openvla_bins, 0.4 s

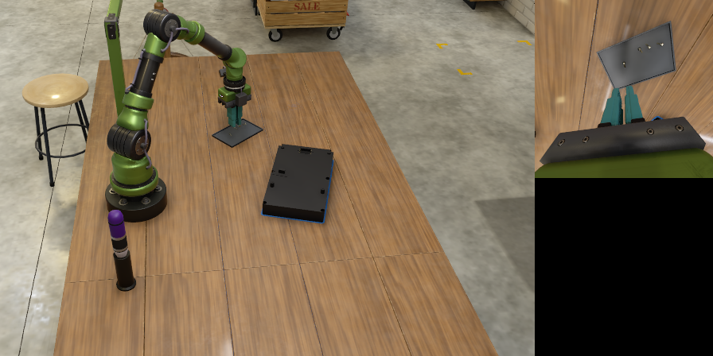R -104 -182 1974, -3 80 60, 79 -35 50, 11. Camera 1902, 3 -79 -61

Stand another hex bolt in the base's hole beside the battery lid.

125 139 156 129 120 122 30
